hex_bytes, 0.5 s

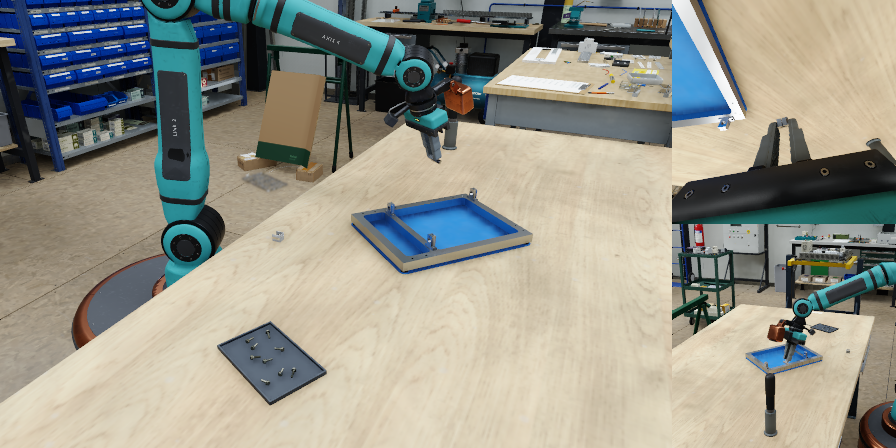R 244 407 1225, 31 94 18, -50 0 87, 14. Base. Camera 518, 0 44 90, 100 0 0

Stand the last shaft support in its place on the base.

7D269D7F6953928C29FF1800800800
